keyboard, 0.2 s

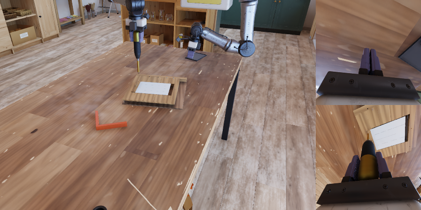R -108 376 1296, 1 100 1, 95 0 -32, 36. L 211 570 1584, -15 99 4, 25 0 97, 2. Base. Camera 650, 0 51 86, 100 0 0

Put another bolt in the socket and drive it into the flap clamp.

R> x35
